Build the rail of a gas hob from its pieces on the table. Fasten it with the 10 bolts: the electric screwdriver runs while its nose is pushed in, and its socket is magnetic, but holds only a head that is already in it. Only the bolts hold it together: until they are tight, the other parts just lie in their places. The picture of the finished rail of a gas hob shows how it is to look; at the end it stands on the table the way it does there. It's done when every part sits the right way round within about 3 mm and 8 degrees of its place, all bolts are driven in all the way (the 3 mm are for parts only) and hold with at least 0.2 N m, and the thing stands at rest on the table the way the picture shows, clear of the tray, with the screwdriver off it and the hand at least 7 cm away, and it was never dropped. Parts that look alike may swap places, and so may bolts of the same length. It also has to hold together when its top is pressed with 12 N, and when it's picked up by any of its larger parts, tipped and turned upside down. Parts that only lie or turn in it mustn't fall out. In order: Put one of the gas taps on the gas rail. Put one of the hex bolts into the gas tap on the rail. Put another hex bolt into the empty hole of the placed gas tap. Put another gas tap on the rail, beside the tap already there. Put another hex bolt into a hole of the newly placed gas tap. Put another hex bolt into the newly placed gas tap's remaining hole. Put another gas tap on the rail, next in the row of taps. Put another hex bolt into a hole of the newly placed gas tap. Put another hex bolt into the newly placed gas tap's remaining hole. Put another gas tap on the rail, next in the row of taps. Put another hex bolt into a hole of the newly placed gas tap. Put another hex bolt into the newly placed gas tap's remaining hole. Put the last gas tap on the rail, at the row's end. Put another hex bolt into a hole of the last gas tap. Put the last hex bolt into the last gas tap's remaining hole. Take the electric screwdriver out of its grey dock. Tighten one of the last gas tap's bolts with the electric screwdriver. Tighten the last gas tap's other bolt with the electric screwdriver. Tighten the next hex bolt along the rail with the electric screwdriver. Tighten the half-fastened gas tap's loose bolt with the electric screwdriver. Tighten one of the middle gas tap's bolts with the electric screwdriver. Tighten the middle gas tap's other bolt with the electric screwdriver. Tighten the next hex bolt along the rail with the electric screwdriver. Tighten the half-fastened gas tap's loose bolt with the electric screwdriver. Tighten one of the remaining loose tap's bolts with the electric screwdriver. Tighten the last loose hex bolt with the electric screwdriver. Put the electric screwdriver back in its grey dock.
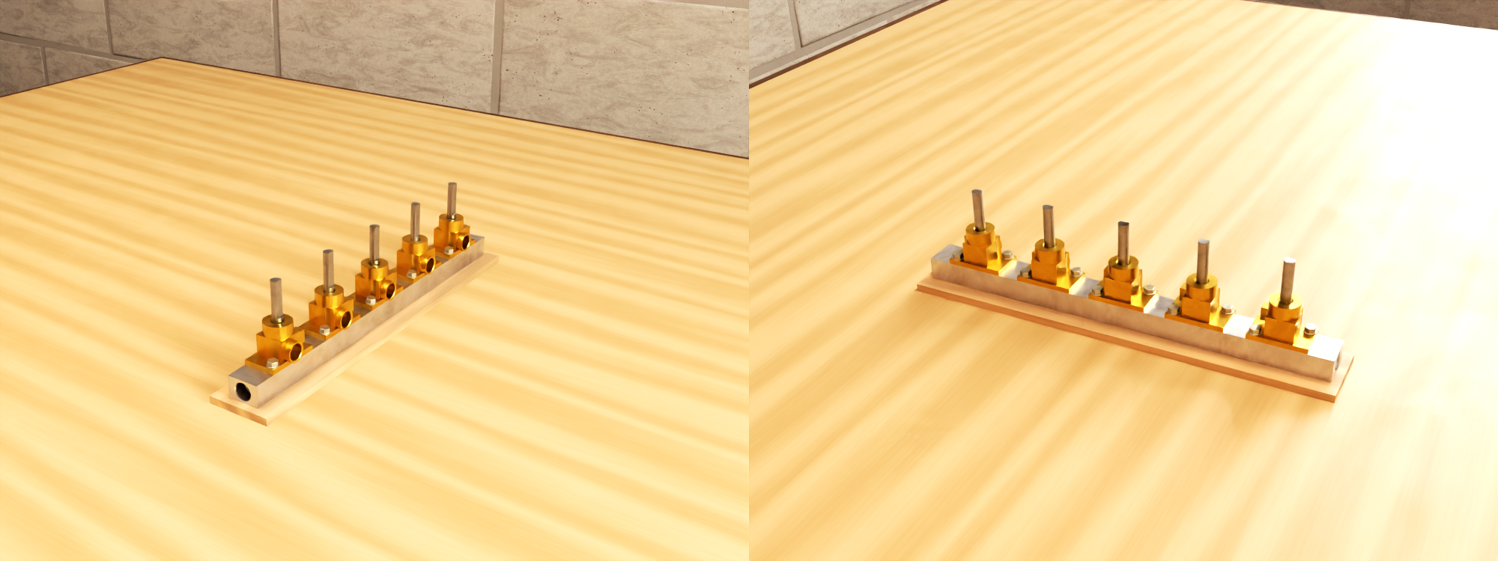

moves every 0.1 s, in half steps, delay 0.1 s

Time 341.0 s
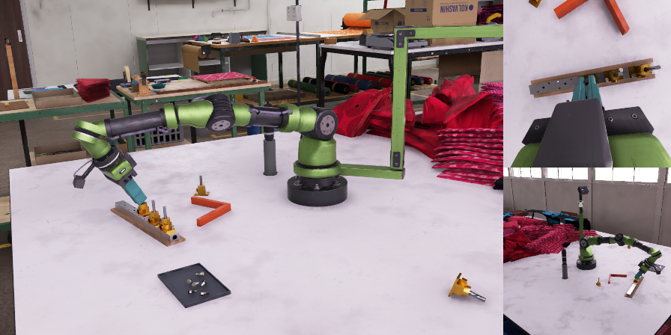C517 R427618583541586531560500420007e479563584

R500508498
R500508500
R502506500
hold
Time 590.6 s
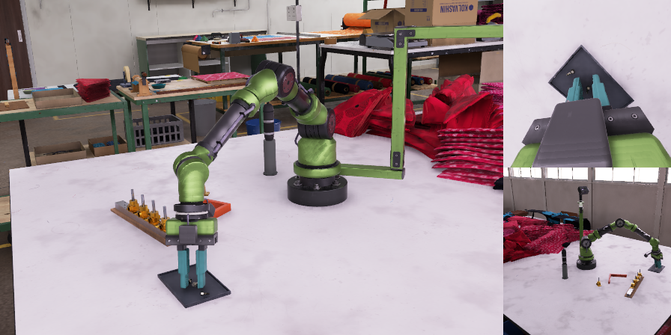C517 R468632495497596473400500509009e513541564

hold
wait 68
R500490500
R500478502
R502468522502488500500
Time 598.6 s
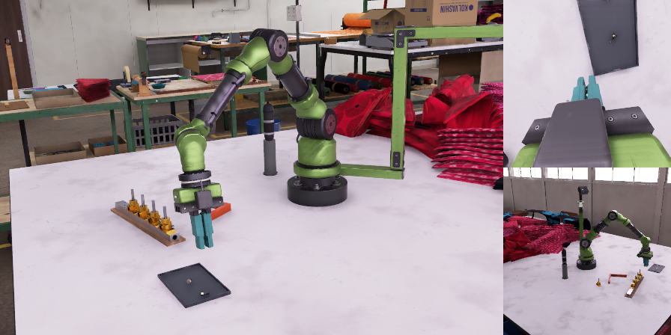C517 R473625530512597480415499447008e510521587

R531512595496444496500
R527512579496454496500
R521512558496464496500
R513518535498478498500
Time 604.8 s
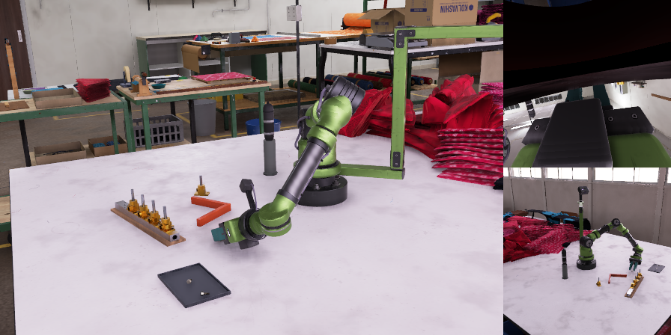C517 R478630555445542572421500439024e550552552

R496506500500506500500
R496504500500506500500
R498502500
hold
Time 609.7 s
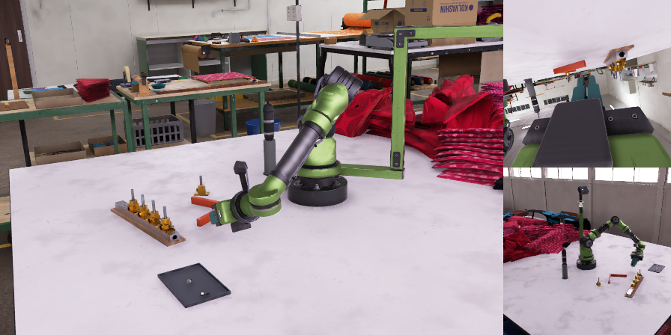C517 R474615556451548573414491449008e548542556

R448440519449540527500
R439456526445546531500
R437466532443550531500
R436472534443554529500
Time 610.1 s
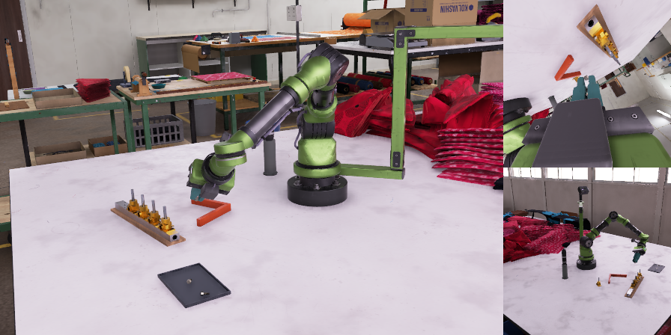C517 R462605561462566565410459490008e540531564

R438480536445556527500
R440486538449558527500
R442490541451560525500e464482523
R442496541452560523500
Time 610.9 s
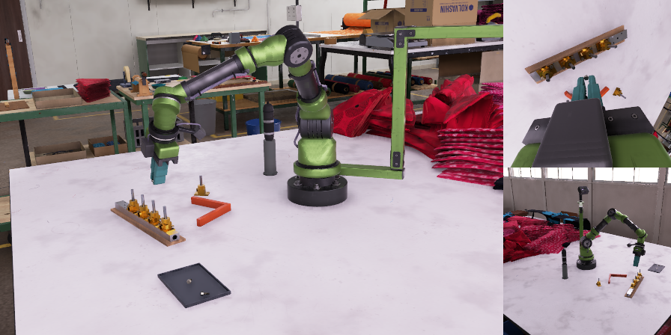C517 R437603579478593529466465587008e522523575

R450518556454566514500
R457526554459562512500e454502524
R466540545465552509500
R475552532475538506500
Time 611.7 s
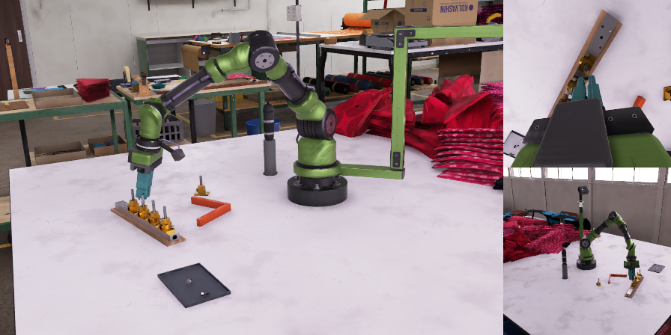C517 R426620593478598505521499598008e506527581

R500510498
hold
R500500500
hold
hold
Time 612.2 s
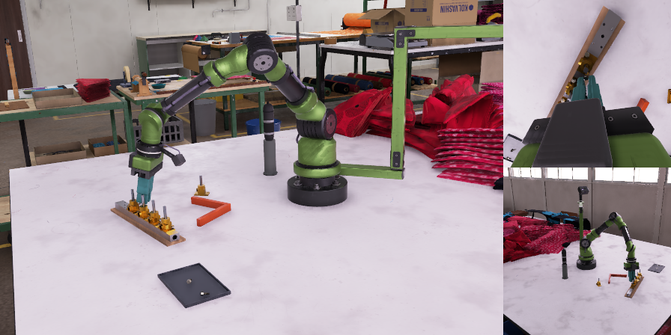C517 R426621593478598505521499598008e506528581

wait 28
R500504500
R500514498
R498518498500502500500
R498514500
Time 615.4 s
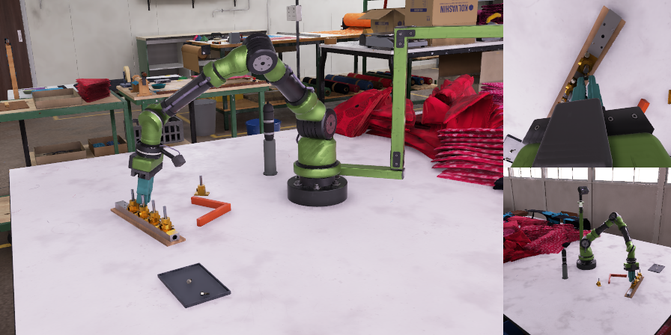C517 R426623593479598505521499598008e505529580

R498508500
R500508500
R500508500
R500506502
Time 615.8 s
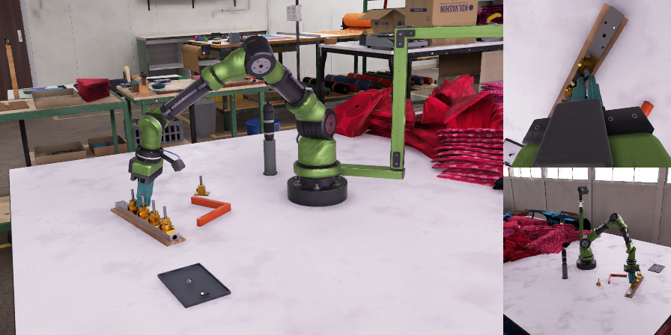C517 R425625593478597506522499598008e504530580

R500504500
R500502500
hold
hold
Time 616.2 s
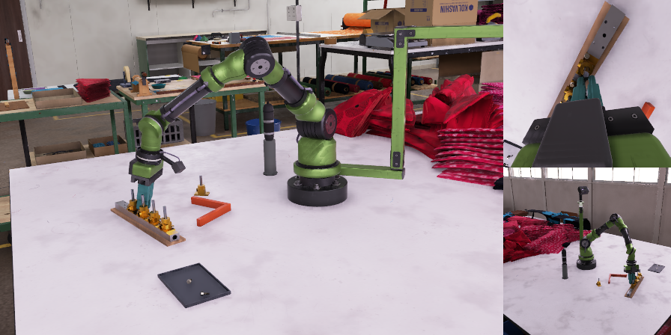C517 R425626593478597506522499598008e504530580

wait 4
R500500500500500500515
R500500500500500500504
hold
R500492500
R500484498500500500503
R502474496
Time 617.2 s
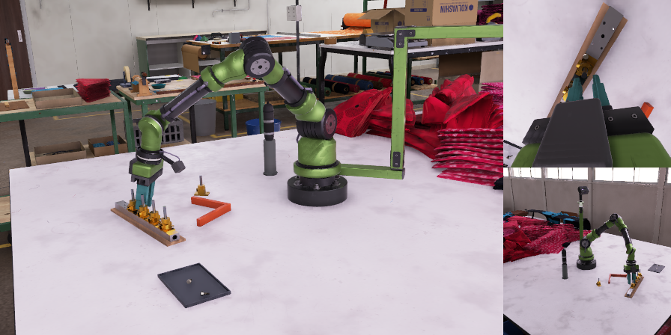C517 R425625593478597505522499598013e504529580

R506472499
R506474501
R506480501
R504488498
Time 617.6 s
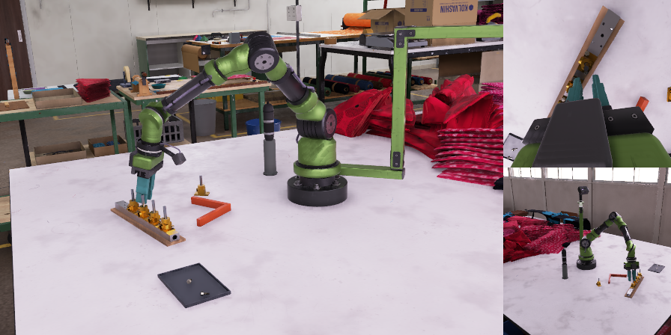C517 R426619593478597506522499598022e507526581

hold
hold
hold
hold
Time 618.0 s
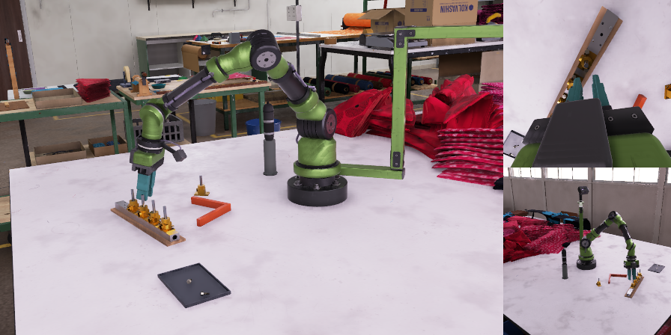C517 R427618593478597506522499598022e508526581

hold
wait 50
R500494500
R500484500
R503472510
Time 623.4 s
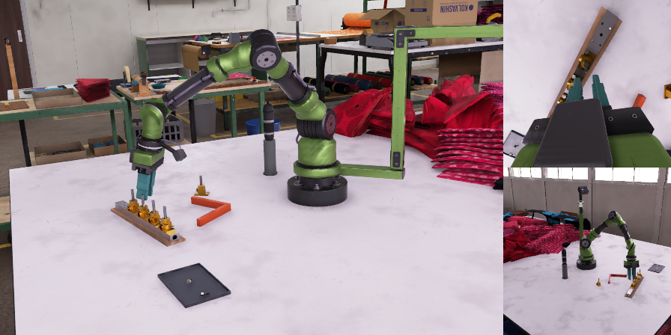C517 R427617593478597506522499598022e508526581

R509464529500498496500
R519468552501498494518e508478523
R527480575501500492500
R536490586501500488500
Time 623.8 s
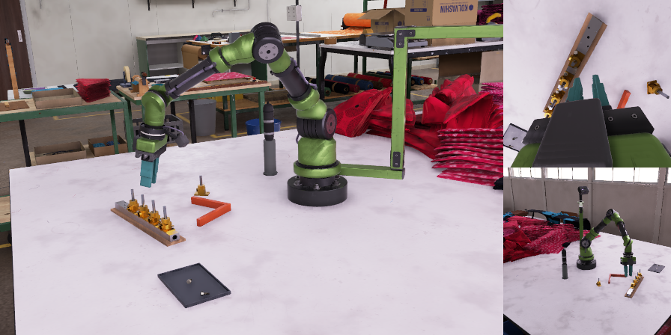C517 R431611603482598506521498598022e510521586

R544492589499498488500
R550494587499498488500
R554496586499498488500
R558500582497498488500
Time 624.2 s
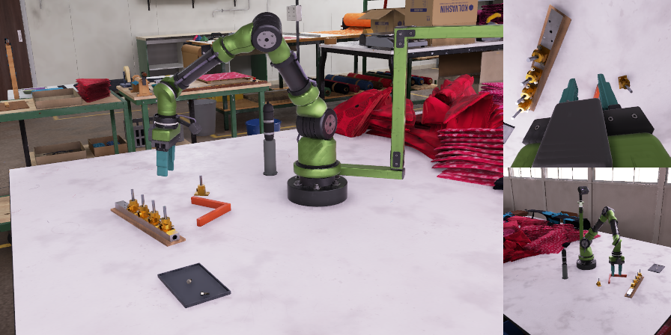C517 R441609622491599505520497598040e511515596

R561504578495498489500
R558506568495498489500
R553508555497498492500
R542508540497500494500
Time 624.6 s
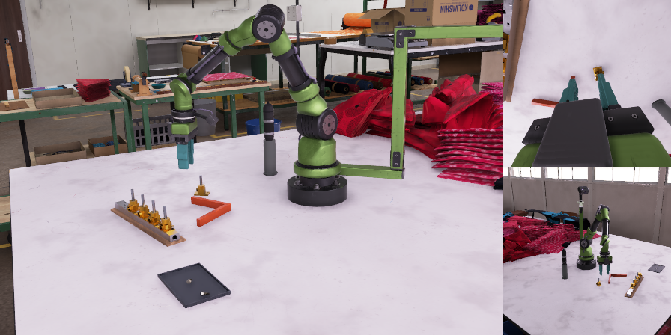C517 R453610636497600501518499598040e512511605

R530506527498500496500
R517504514
R507502507500500498500
hold
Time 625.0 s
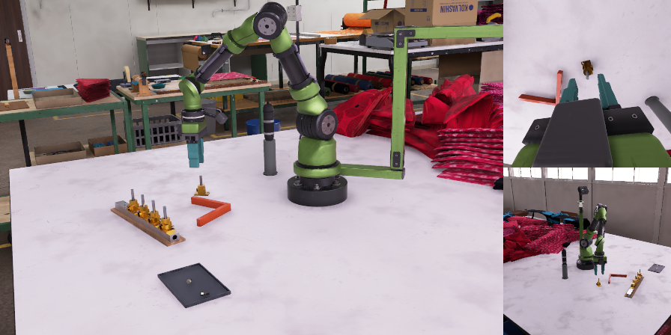C517 R458611640500600500518500598040e513510607

hold
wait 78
R500502500500500500479
R502512498500498500500
R506524497500494500500
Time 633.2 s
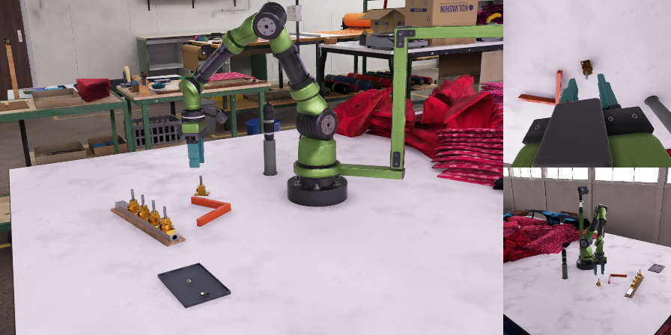C517 R458612640500600500518500598040e512511607

R508534497500494500500
R508540497500494500500e479514490
R504542496
R502540498500498500500
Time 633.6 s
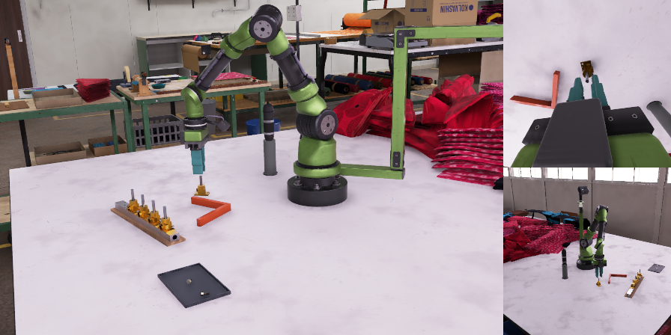C517 R459619639500600500513500599019e508513605

R500532500
R502522502
R502512500
R500504500
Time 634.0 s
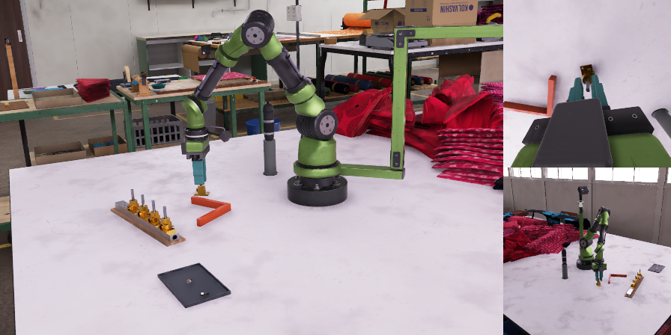C517 R459625639500600500513500599019e505515605

hold
R500500500500500500481
hold
hold
hold
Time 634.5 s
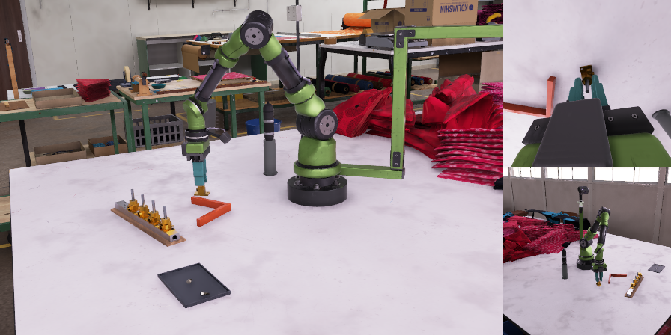C517 R459626639500600500513500599007e505515605

hold
hold
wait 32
R500494500
R498482500
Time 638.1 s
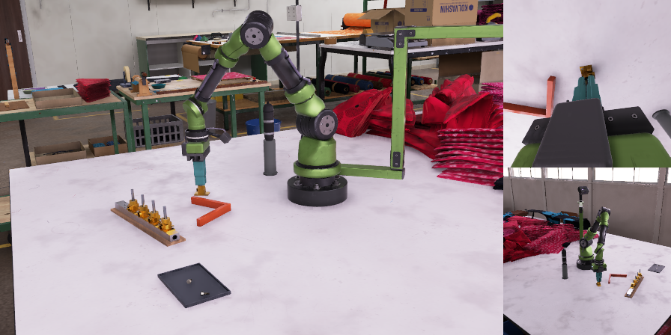C517 R459625639500600500513500599006e505515605

R492466497500492500500
R482452494500478500500
R467452489500458500500
R452468481500436500500
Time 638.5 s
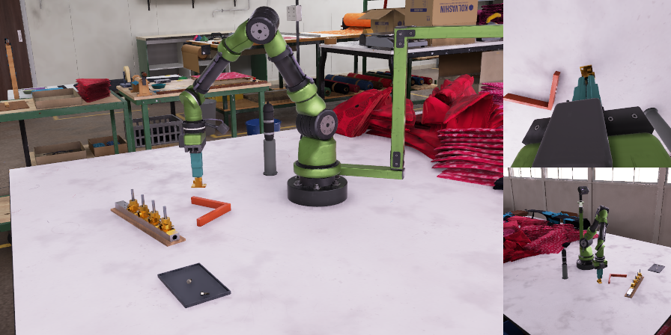C517 R456617638500600500496500600006e509512607

R442480476500422500500
R436484472500416500500
R433486467500416502500
R435488466500416502500
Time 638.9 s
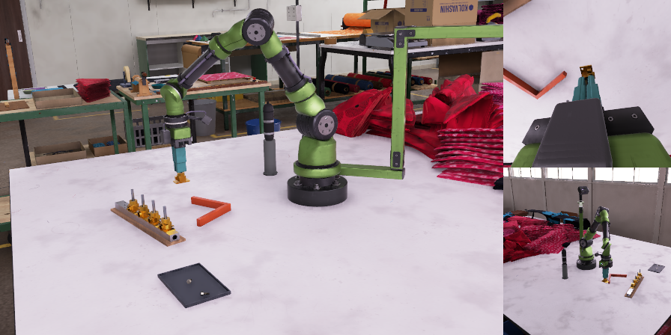C517 R442613632500600500441500580006e504515608

R437490464500416500500
R439492462500416500500
R440492458498416502500e468524499
R440494454498416502500
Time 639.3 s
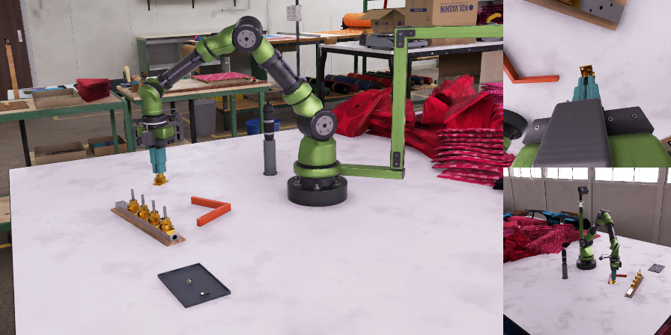C517 R429611624500600500405500531006e497519609

R440496452500414500500
R442498452500414500500
R446500453500420502500
R452500455498428502500
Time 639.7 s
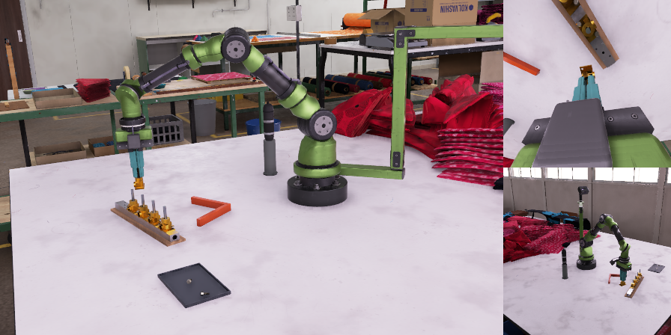C517 R417611614500600500405500470006e489526610

R461506462498440502500
R474518473500458500500
R486526483500474500500
R493528493
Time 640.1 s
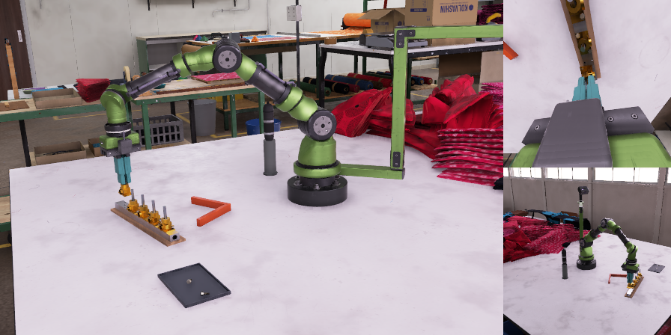C517 R411614607501600500420501440006e484532610

R496522498
hold
hold
hold
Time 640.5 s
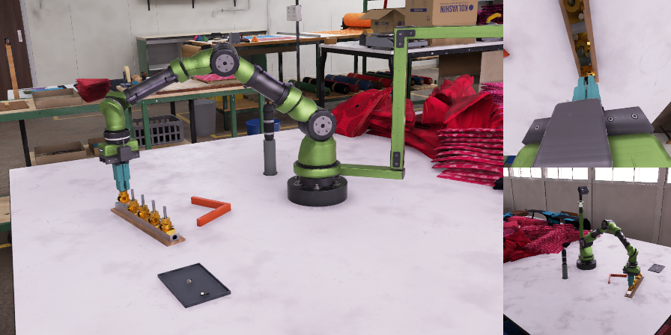C517 R410617607500600500421500439006e483533609

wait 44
R500500502
R500506502
R500512500500498500500
R500512500
R500510500
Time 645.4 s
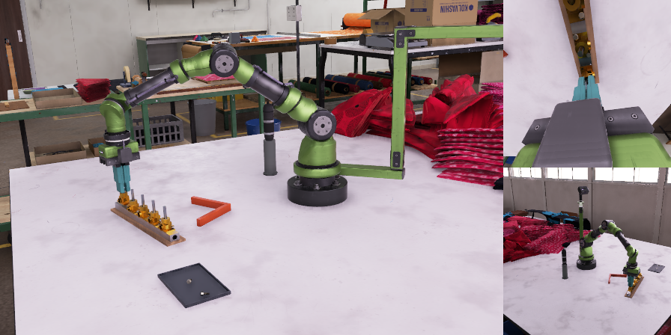C517 R410619607500600500421500438006e482534610

R500508500
R500508498
hold
hold
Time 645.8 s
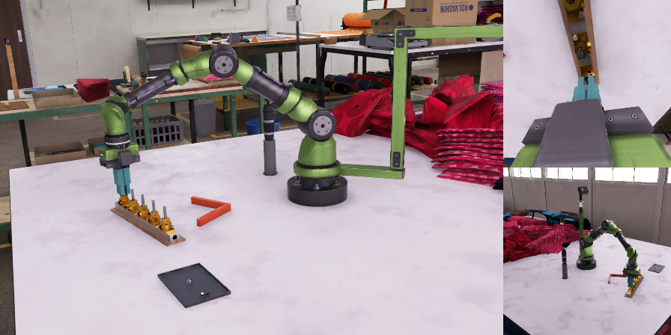C517 R410620607500600500421500438006e482534609

R500502500
hold
hold
hold
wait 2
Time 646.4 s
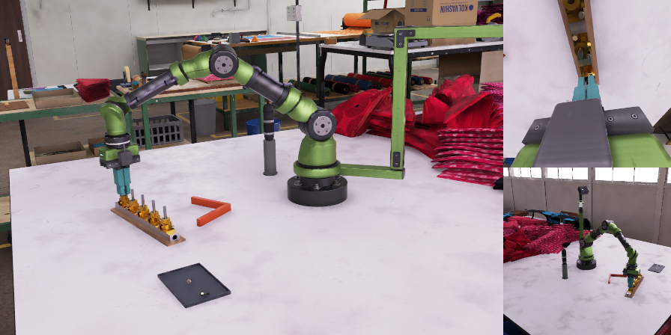C517 R410620607500600500421500438006e482534609

R500502500498500500515
R500502500498500500513
R500502500500500500500
R500502500
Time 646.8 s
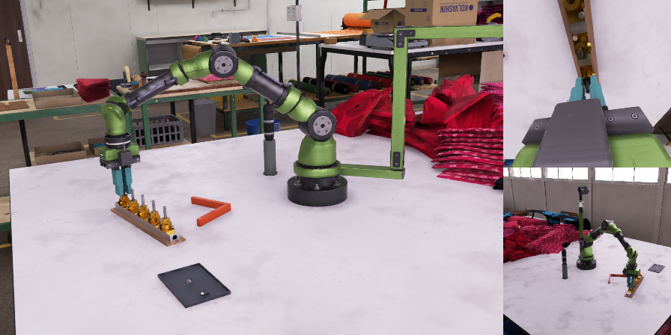C517 R410620607500600499421500438021e482534610

R500494500
R500484500
R500468500500500500516
R500456500
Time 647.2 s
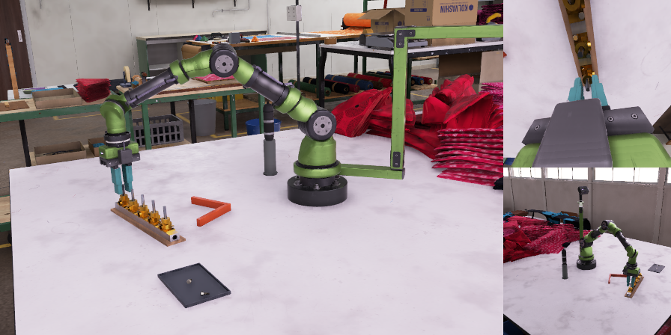C517 R410617607500600500421500439019e483533610

R500454500
R500464500
R500478500
R502490500
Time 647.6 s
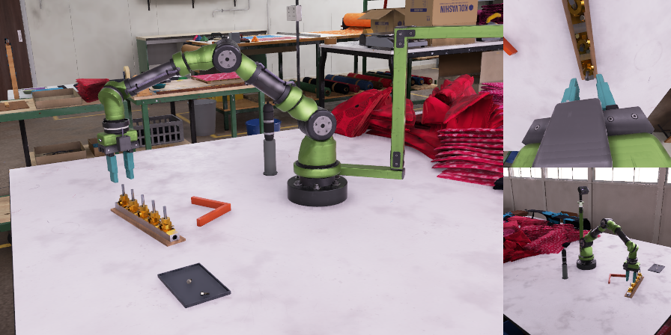C517 R410609607500600500421500438035e485531610

hold
hold
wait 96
R500498500
R498486500
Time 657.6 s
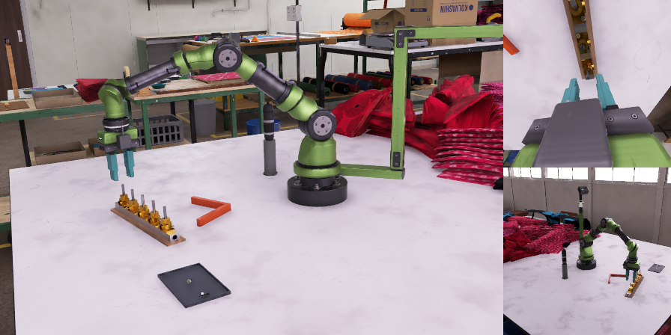C517 R411609607500600500421500439035e485530610

R499474494
R503472470500506500500
R508478442500512500500
R512490417500516500500
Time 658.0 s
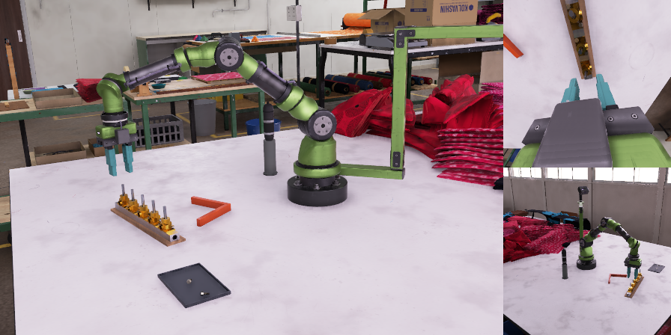C517 R411604601500600500419500442035e486529608

R516500401500520500487
R520508393500520500500
R522510394500520500500e512516443
R528512396500522498500
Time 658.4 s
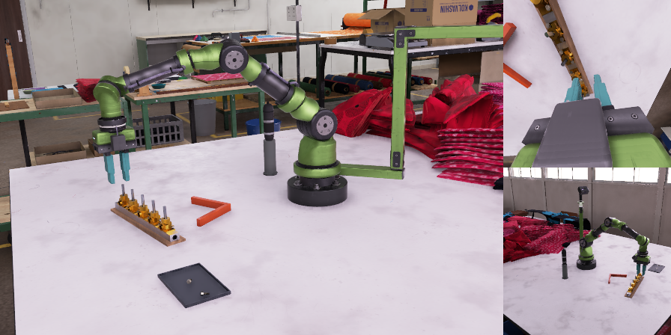C517 R415605579500600500411500454022e489531597

R532514397500522498500
R536514399500520500500
R538514399500520500500
R542516402500520500500
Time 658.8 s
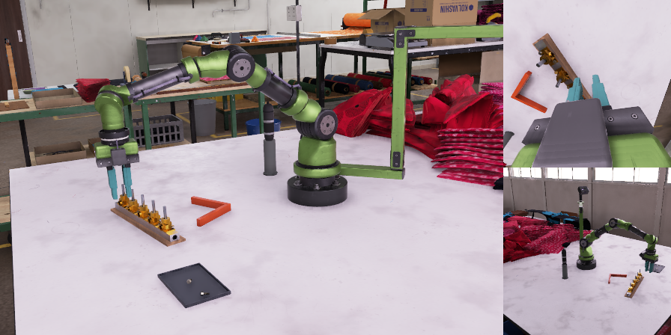C517 R422607557500600500405500469022e492535587

R545520404500520500500
R551522408500520500500
R555524413500520500500
R560524415500520500500
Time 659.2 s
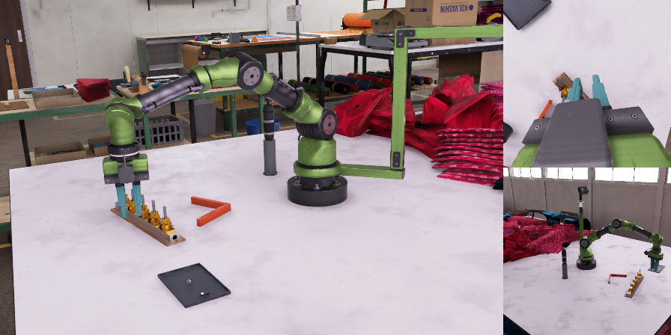C517 R433612537500600500401500484022e497538577

R564524420500520500500
R568526422500520500500
R570528424500520500500
R571528426500520500500
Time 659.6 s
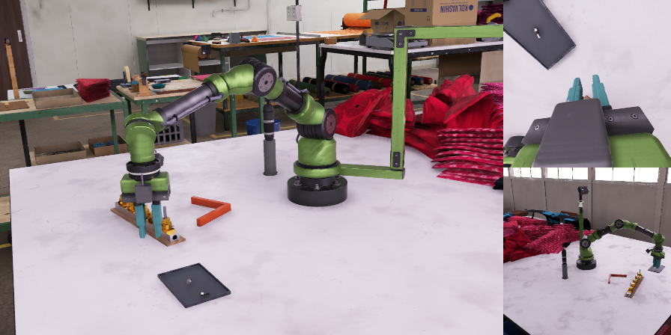C517 R447618520500600500400500499022e505541569

R573528431500520500500
R572526437500518500500
R568526444500516500500
R550526459498512500500
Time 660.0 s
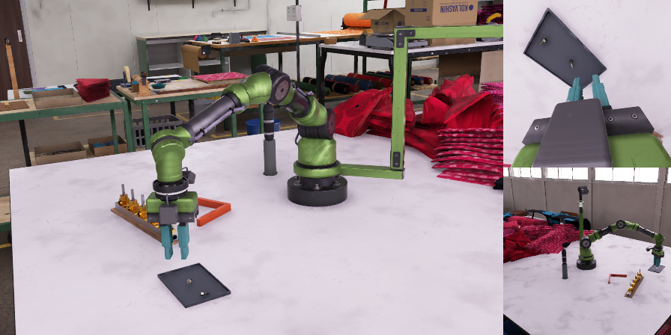C517 R463623507500600500401500512022e512545562

R533528475498508500500
R515528489
R506524497
R502514500
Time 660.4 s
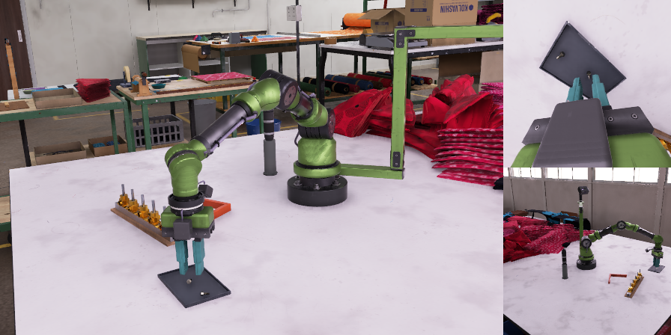C517 R467629503500600500401500516022e514547560

hold
hold
hold
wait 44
R496506502502498500500
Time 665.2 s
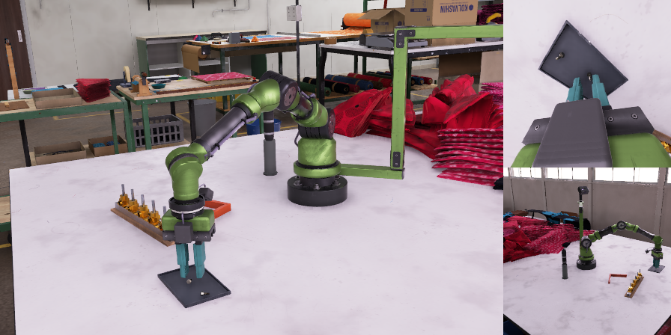C517 R467630503500600500401500516022e514547560

R492512503502496500500
R494512501
R496510498
R498510498
